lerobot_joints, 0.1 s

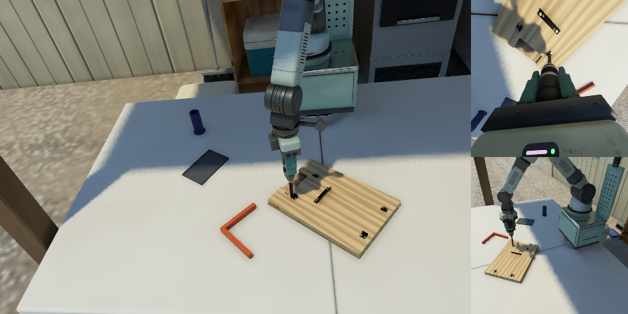R joints -3 40 -15 110 18 32 53, 454 -99 918, 0 0 -100, 97 23 0, 36. Camera 1205 -51 1654, -72 -19 -67, -10 98 -16
{"j1.pos": -3.3, "j2.pos": 40.3, "j3.pos": -15.4, "j4.pos": 109.7, "j5.pos": 18.0, "j6.pos": 32.4, "j7.pos": 52.5, "grip.pos": 38}

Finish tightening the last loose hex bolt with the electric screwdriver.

{"j1.pos": -2.9, "j2.pos": 40.8, "j3.pos": -14.9, "j4.pos": 110.0, "j5.pos": 18.4, "j6.pos": 31.6, "j7.pos": 52.1, "grip.pos": 0}
